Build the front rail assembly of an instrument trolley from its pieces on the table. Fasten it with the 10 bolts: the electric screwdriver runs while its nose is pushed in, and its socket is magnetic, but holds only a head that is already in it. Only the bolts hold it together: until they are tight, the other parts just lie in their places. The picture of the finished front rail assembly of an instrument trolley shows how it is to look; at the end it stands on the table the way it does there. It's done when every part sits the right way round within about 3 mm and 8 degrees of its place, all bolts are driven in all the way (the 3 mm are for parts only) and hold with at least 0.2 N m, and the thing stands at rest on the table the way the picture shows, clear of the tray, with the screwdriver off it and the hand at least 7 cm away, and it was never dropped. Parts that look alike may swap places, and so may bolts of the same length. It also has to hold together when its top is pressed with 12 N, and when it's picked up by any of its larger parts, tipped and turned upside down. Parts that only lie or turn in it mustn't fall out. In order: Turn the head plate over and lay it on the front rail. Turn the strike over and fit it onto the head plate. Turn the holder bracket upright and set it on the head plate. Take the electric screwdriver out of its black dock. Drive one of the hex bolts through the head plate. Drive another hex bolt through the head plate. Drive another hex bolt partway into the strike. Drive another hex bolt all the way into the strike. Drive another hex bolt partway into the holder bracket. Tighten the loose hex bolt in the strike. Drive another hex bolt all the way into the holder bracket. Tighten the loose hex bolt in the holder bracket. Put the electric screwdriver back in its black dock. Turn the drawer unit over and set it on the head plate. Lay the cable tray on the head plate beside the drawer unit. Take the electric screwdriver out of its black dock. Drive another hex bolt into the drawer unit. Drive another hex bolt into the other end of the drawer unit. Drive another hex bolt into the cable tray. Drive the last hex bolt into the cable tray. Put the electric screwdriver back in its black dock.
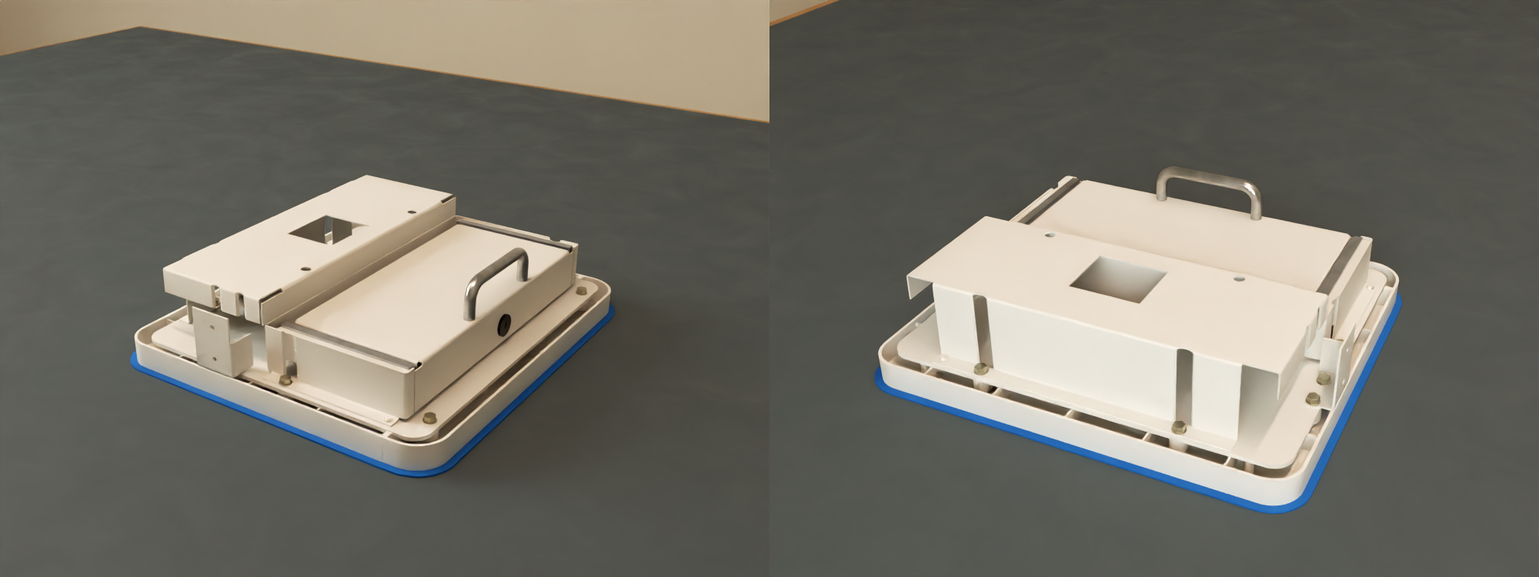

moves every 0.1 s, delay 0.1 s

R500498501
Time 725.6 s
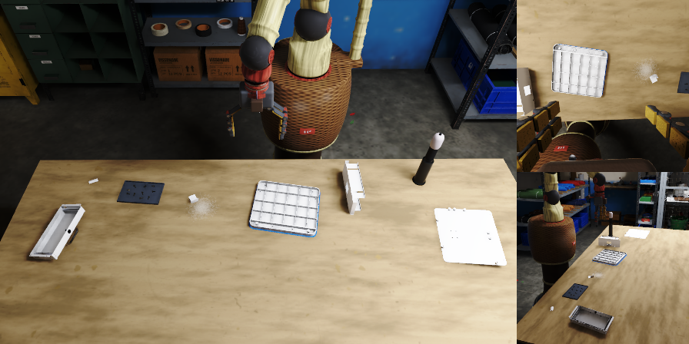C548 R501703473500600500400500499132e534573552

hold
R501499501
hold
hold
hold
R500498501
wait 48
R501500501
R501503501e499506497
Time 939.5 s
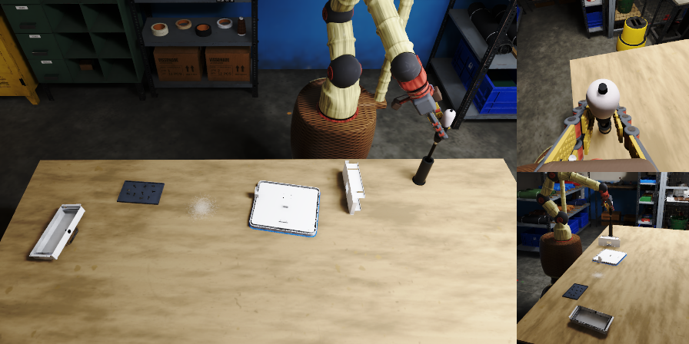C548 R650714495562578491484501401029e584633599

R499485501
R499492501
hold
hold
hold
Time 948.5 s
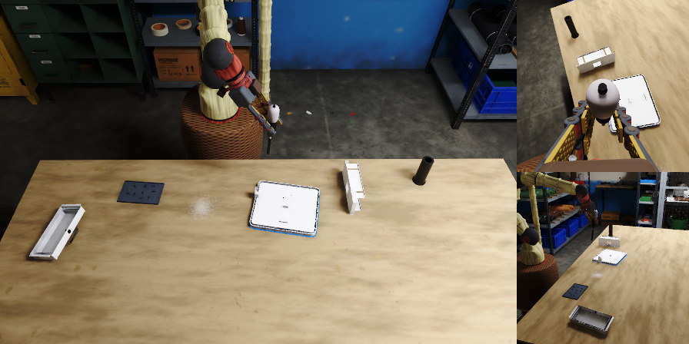C548 R511706487554584491468511406029e459630595

R452515488509516509500
R452516488508516509500
R453516489507516509500
R453516488507516509500
R451515488506517509500
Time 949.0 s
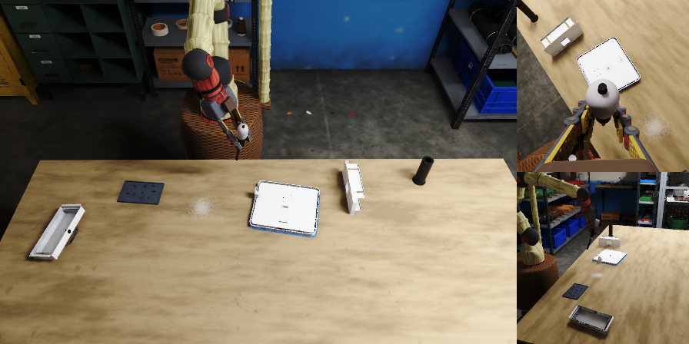C548 R486715480539592492441518421029e460629587

R450515488505517509500
R450514489505517509500
R449514490504516509500
R447514491504517509500e495506482
R446514493503517509500
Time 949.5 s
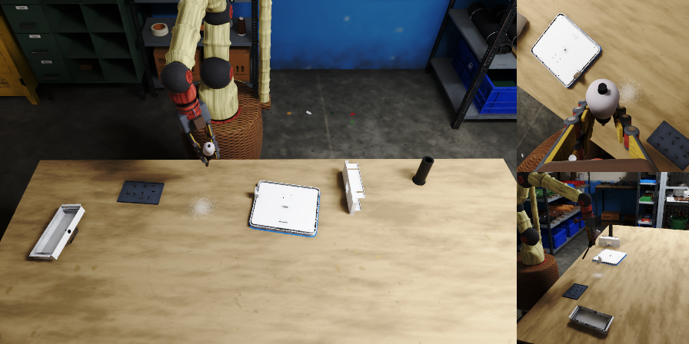C548 R461724473522597492418514445029e458629577

R446514494503517509500
R448513495502516509500
R452513495501515509500
R461510497500512507500
R472506498500509505500
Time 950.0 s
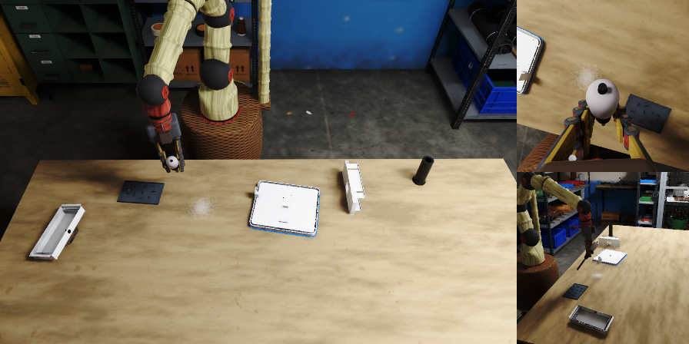C548 R433732468505600493404503472029e455631569

R484503500500505504500
R494500501
hold
hold
hold
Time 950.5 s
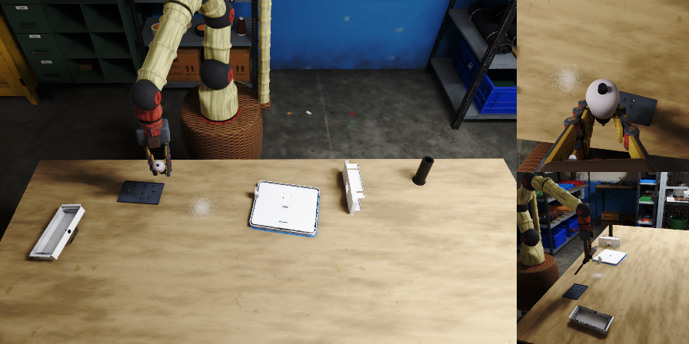C548 R425735468499600493402498480029e453632567

hold
hold
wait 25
R497496502497500499500
R490493505490500498500
R482490510481500496500
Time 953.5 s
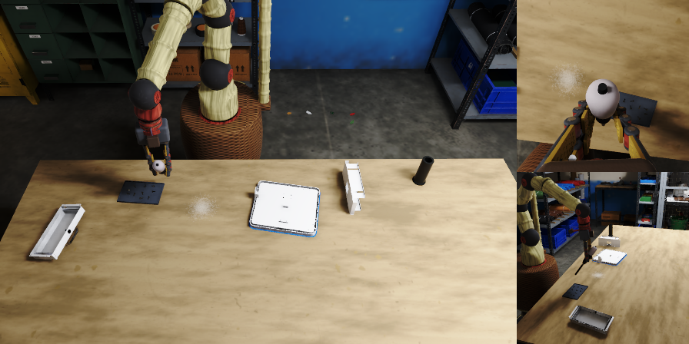C548 R424734468500600490402498480029e453632568

R474490516474499494500
R469493519470499494500
R468498520470499494500
R474505517476500496500
R484512510487501499500
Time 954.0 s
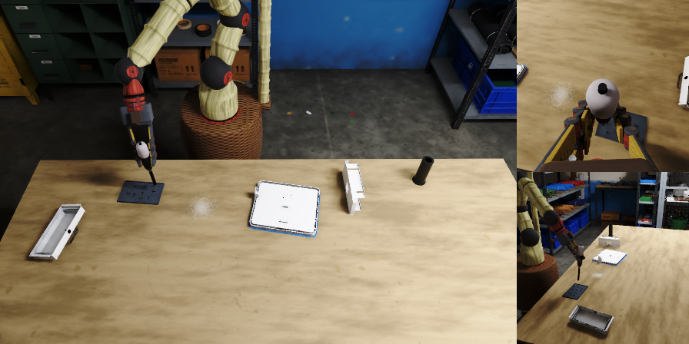C548 R411732476512582445402500478029e460634589

R494513504495501500500
R498507501
R500500502
hold
hold
